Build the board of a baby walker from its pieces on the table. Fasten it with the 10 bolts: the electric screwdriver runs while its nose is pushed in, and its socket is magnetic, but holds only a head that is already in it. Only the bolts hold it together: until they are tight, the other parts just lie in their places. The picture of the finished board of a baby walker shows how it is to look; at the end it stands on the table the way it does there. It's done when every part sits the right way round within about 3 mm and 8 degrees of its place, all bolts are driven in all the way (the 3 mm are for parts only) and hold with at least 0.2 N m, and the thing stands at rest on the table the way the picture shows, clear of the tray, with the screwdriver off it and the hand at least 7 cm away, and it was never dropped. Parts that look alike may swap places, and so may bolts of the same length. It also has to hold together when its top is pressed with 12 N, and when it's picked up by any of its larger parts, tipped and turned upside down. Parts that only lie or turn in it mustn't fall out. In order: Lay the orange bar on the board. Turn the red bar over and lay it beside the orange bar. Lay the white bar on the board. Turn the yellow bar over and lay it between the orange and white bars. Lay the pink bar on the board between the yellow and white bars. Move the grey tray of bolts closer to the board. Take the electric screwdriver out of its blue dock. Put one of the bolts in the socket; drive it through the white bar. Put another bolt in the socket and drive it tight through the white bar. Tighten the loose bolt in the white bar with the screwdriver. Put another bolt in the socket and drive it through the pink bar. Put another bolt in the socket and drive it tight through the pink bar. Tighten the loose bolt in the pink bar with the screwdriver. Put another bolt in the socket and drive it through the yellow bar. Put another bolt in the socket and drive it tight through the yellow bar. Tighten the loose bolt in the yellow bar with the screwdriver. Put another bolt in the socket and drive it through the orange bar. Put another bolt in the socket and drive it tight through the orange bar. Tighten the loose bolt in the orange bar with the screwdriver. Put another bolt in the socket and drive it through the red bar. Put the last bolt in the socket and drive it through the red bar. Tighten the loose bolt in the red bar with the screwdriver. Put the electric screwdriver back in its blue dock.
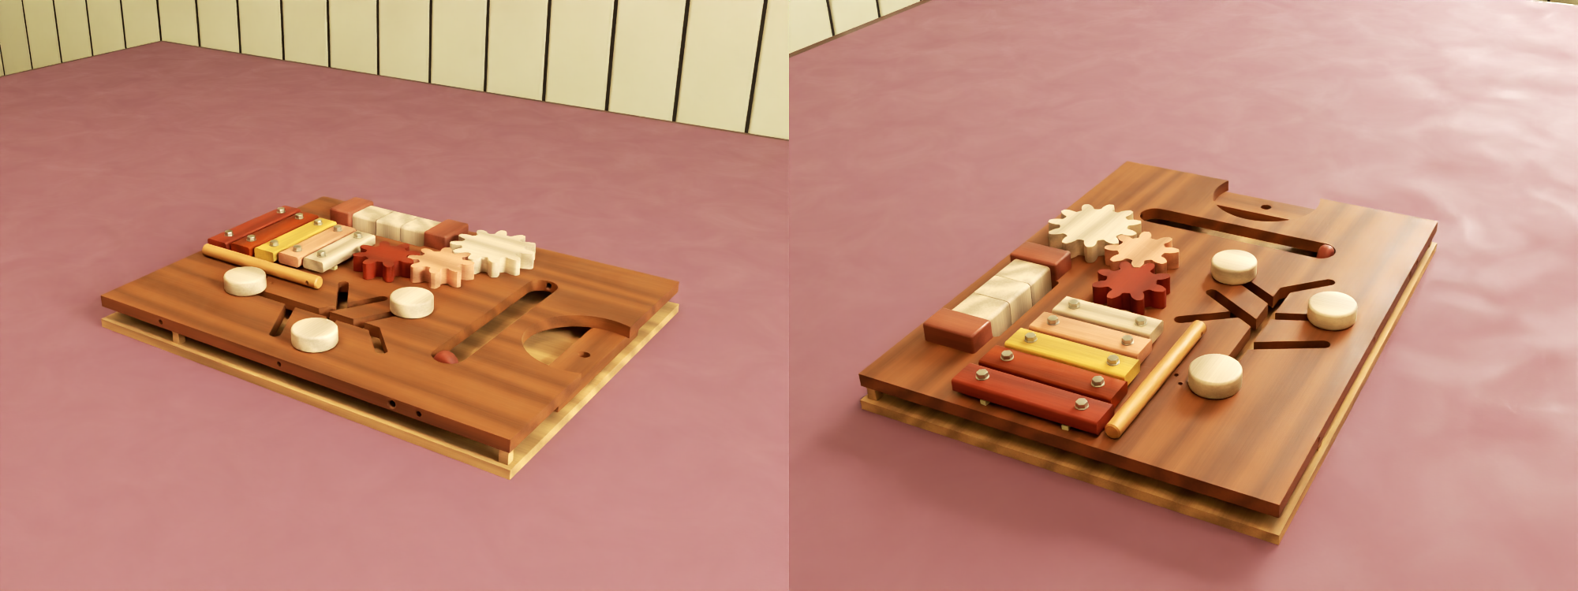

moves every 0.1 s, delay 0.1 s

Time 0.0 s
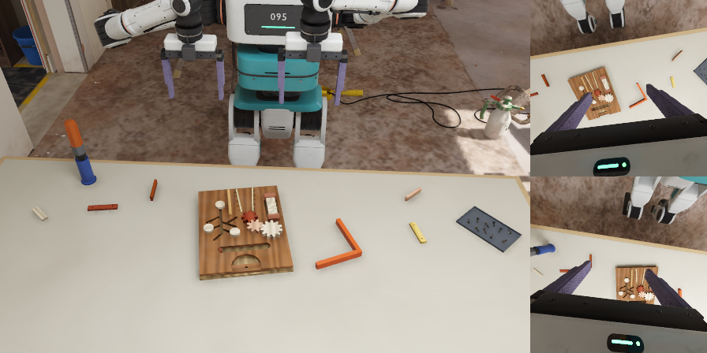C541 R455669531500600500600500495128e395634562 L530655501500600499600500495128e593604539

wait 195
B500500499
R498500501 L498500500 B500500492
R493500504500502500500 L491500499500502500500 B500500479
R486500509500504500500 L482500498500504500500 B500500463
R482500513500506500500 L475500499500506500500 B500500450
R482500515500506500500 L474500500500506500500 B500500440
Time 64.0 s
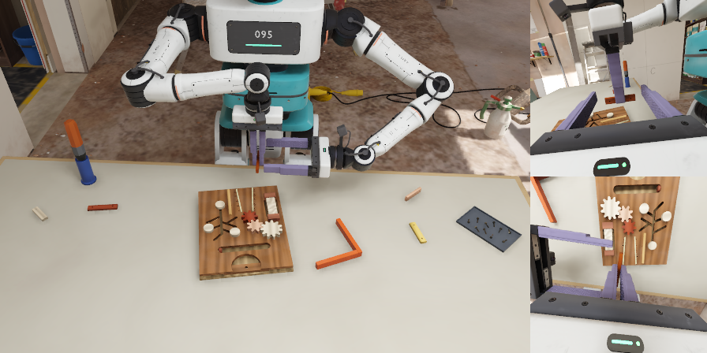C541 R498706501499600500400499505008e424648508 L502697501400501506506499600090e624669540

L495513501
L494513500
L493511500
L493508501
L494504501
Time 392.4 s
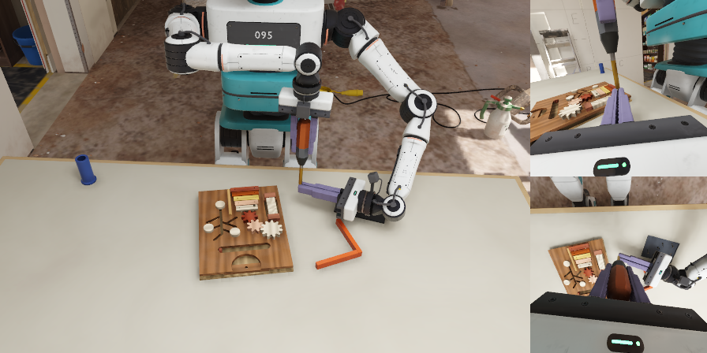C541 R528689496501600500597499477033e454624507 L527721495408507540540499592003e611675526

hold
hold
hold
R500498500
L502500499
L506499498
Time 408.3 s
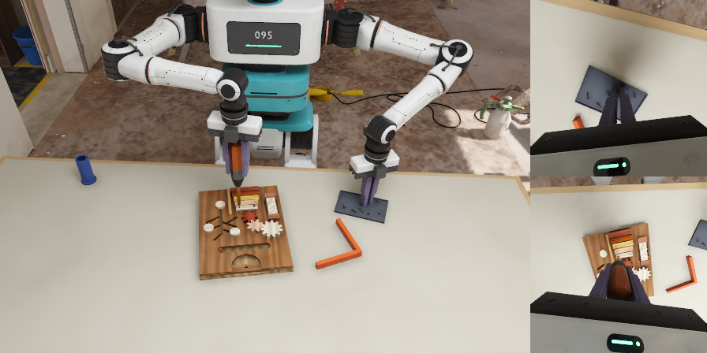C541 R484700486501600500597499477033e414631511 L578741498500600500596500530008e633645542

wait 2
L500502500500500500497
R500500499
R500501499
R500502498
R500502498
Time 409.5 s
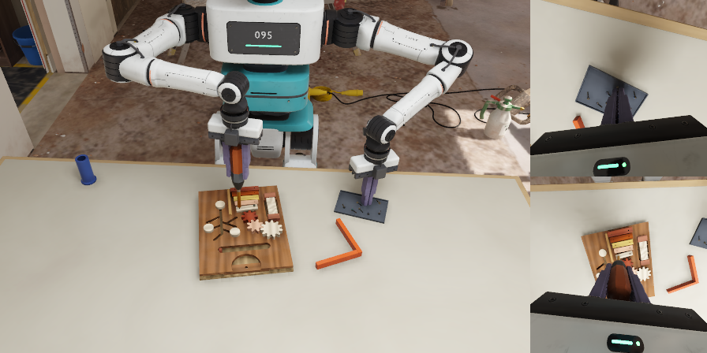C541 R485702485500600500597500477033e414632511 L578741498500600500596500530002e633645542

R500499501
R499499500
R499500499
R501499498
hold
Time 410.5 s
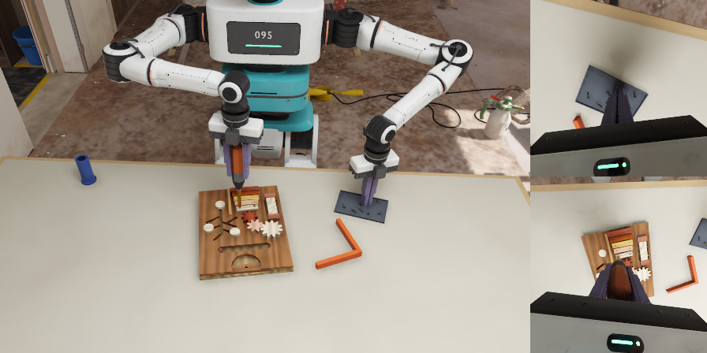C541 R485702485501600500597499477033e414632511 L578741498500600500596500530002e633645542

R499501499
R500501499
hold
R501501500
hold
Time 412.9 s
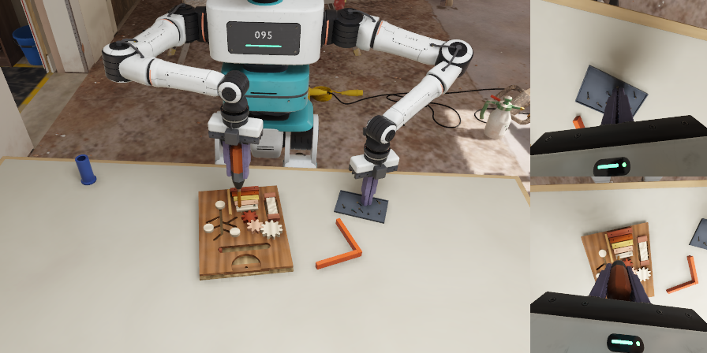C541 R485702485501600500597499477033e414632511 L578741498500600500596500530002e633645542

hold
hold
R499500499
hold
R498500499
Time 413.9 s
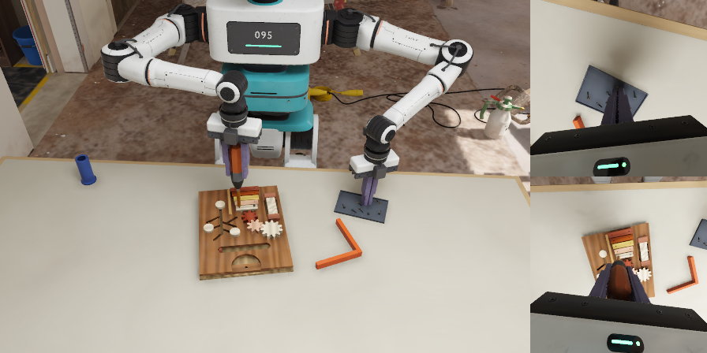C541 R484702486501600500597499477033e414632511 L578741498500600500596500530002e633645542

R501500498
R500499498
R499499500
hold
R500499501
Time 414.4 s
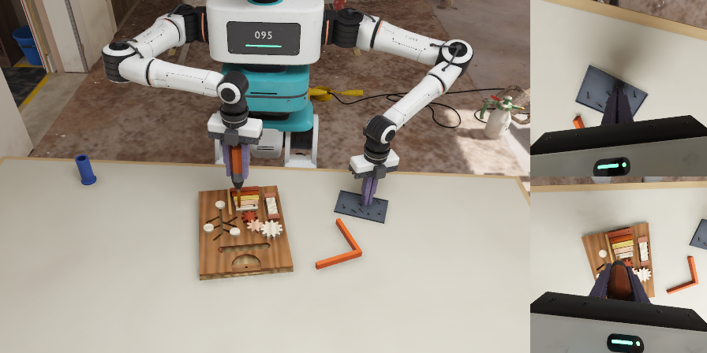C541 R484702486501600500597499477033e414632511 L578741498500600500596500530002e633645542

hold
R501500499
hold
hold
R500500499
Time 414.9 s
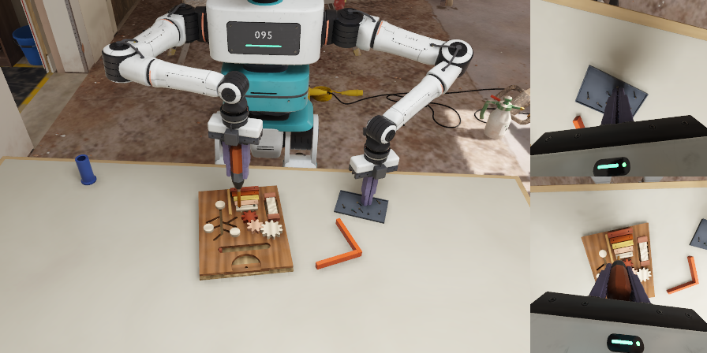C541 R484702486501600500597500477033e414632511 L578741498500600500596500530002e633645542

R499500499
R499500500
R500500500
hold
hold
hold
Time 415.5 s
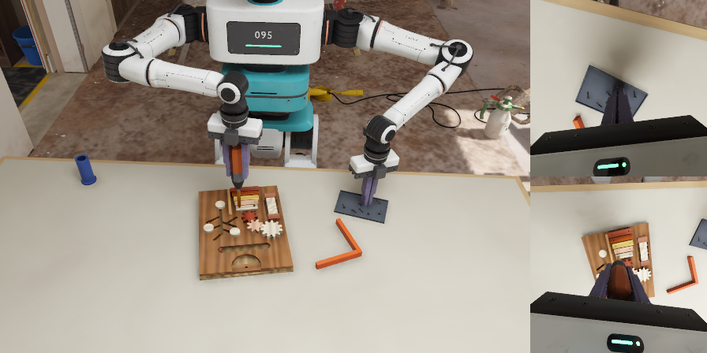C541 R484702486501600500597499477033e414632511 L578741498500600500596500530002e633645542

hold
hold
hold
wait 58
L501499500
R499502500 L500495500501499500500
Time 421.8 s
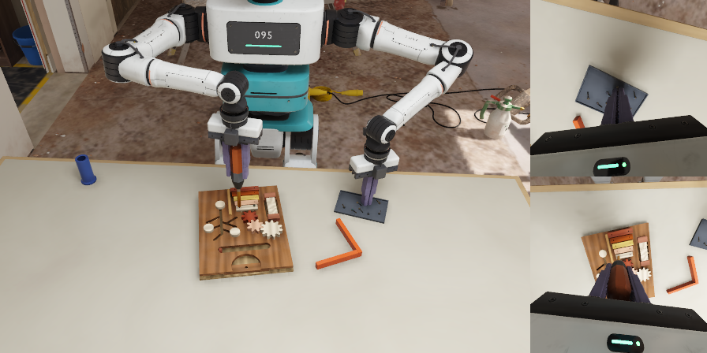C541 R484702486501600500597499477033e414632511 L578741498500600500596500530002e633645542

R499503500 L496489500504497502500
R499504499 L491485501508495503500
L484483501514492506500
L477483502519488508500
R499503500 L472484503522486511500
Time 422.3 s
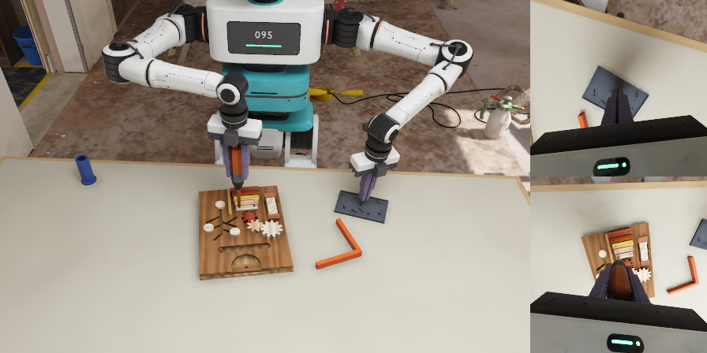C541 R484703485501600500597499477033e414633511 L573734499492598516592501539002e630645536

L469486503524485513500e484504476
L467489501524485515500
L466491498522485516500
R499504500 L465493498521484517500
R500503500 L464493497520484518500
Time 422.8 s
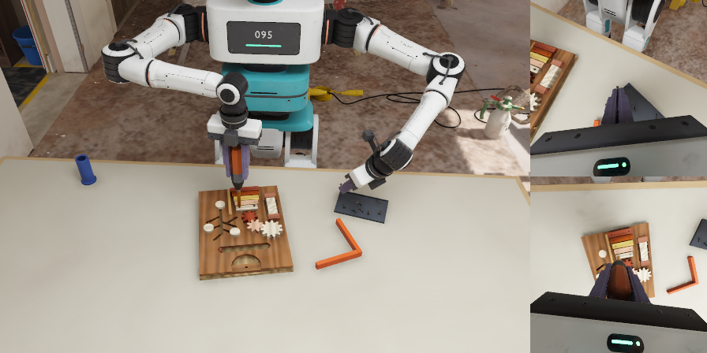C541 R484703485501600500597499477033e413633511 L556727499460578548577500564002e621651525

R500503500 L464492497519484520500
L464491496518484521500
R499504499 L465492495516484522500
L467493493515485522500
R500503499 L471494493513486521500e490526502
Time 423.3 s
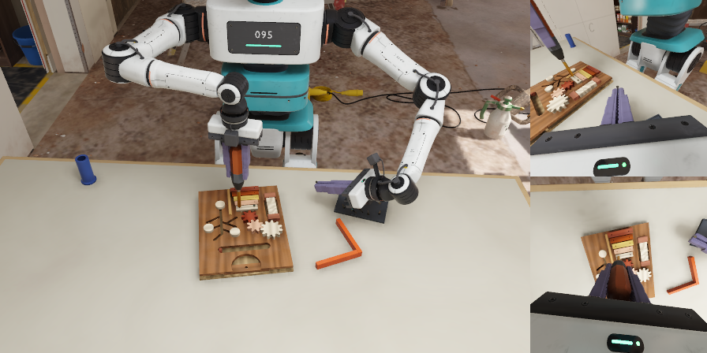C541 R484703485501600500597499478033e414633511 L537723497422536551555500584002e614666524

R500503499e501498500 L476495494510488518500
L484496496507491513500
L490497497504494508500
hold
L499500499500499501500
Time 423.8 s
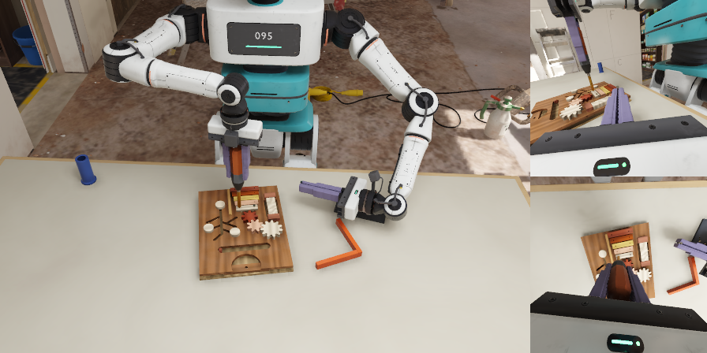C541 R484703485501600501597499477033e414632511 L527720495409507540540499592002e611674525

hold
R500503500
hold
hold
R500504499
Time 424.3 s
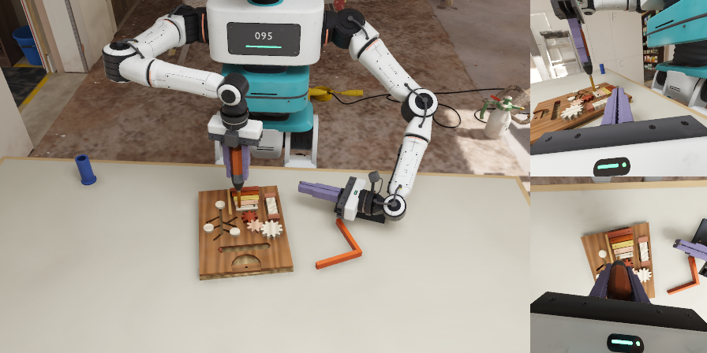C541 R484703485501600500597499477033e414632511 L527720494408507539540499592002e611674526

hold
L500500500
R500503500
hold
hold
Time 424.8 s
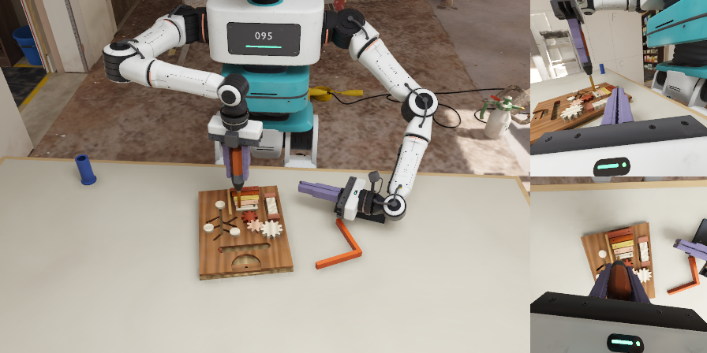C541 R484704486501600500597500477033e414632511 L527720495408507540540499592002e611674526

R500503499
hold
hold
R500504499
hold
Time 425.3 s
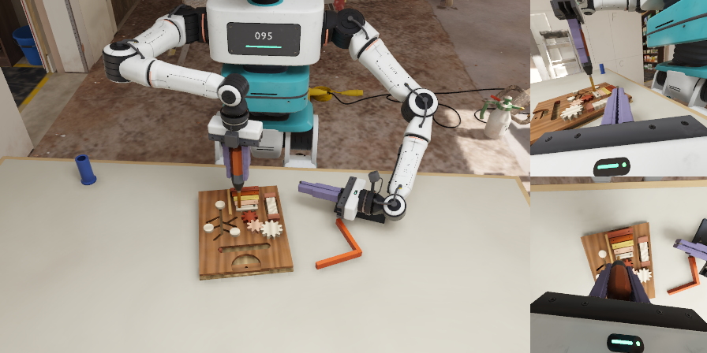C541 R484704485501600500597500477033e414632511 L527720495408507540540499592002e611674526

hold
R500503500
hold
hold
R500503499
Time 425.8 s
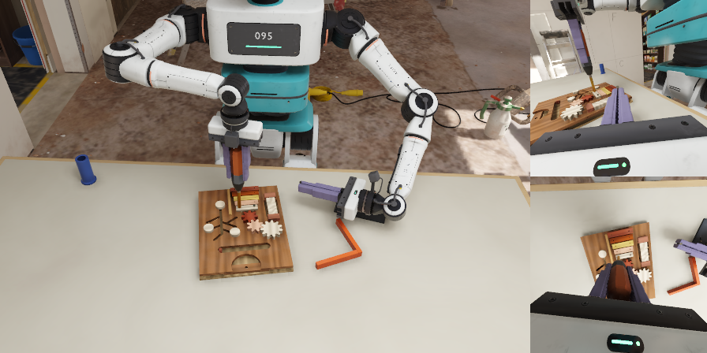C541 R484704486500600500597500477033e414632511 L527720495408507540540499592002e611674526

hold
hold
R500504499
hold
hold
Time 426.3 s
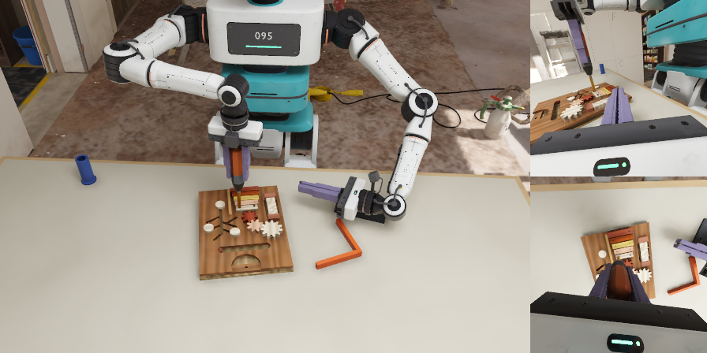C541 R484704485501600501597500477033e414633511 L527720495408507540540499592002e611674526

hold
hold
hold
hold
hold
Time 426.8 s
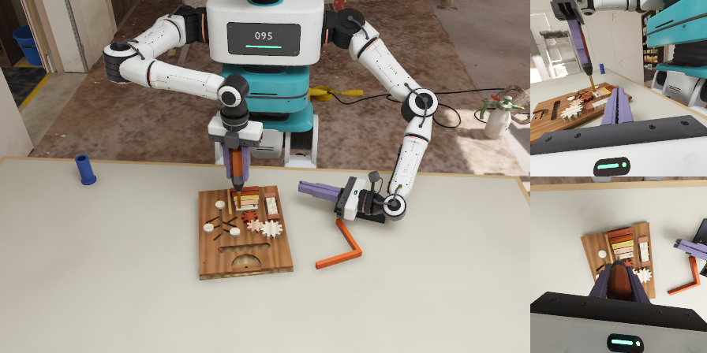C541 R484704485501600501597500477033e414633511 L527720495408507540540499592002e611674526

hold
hold
hold
hold
hold
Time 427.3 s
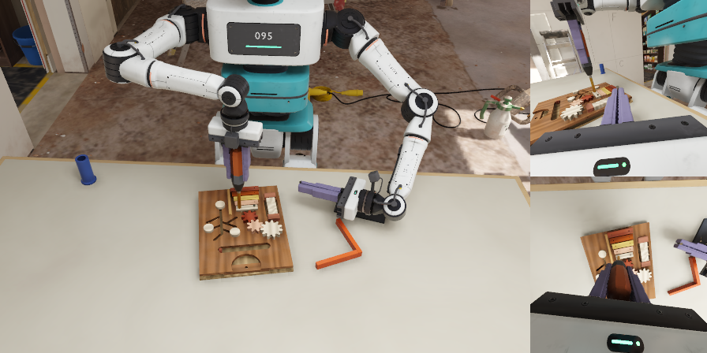C541 R484704485500600501597500478033e414633511 L527720495408507540540499592002e611674526

hold
R500503499
hold
hold
hold
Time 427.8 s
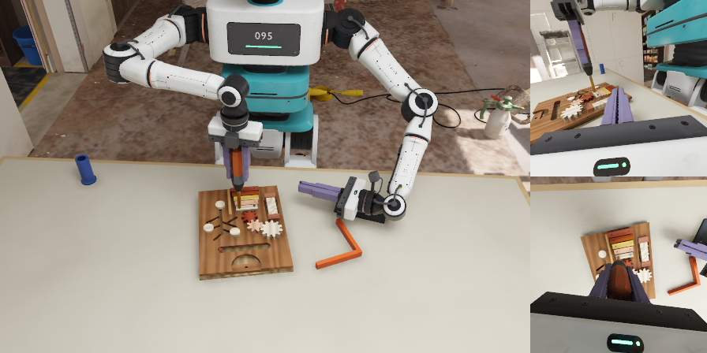C541 R484704485501600501597500477033e414633511 L527720495408507540540499592002e611674526

hold
hold
hold
hold
hold
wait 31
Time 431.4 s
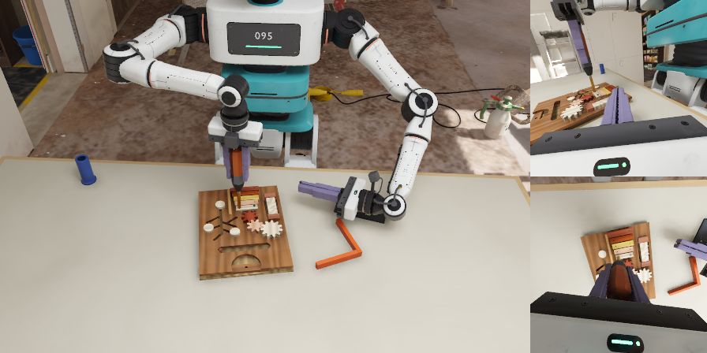C541 R484704485501600501597500477033e414633511 L527720495408507540540499592002e611674526

hold
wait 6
R500502499
R500501499
R500500499
R500499500499499500500
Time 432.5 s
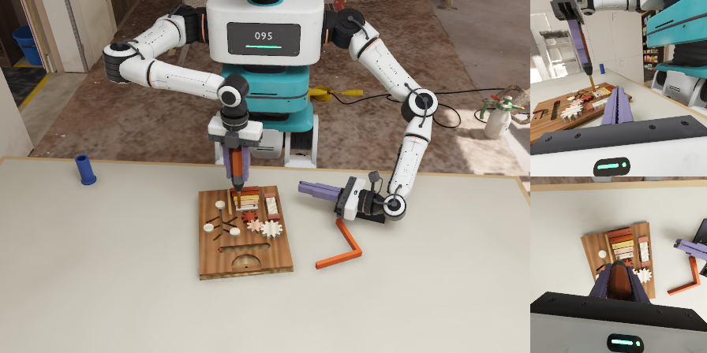C541 R484704485501600501597500478033e414632511 L527720495408507540540499592002e611674526

R500499500499498500500
R500500499499498500500
R500498499500498500500
R500496499500498500500
R501494500499498500500
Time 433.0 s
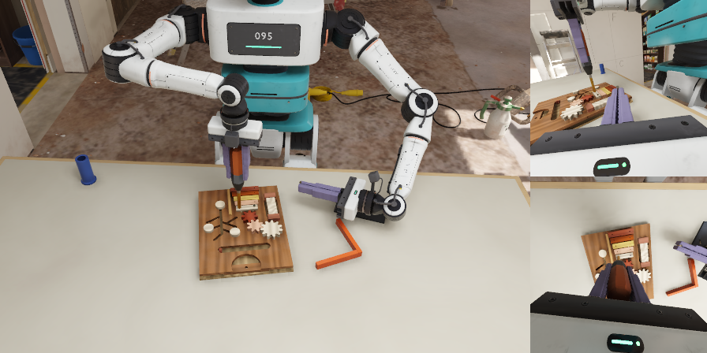C541 R484704485501600501598499481033e414632511 L527720494408507540540499592002e611674526

R501493500
hold
R500498500
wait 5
R500499501
hold
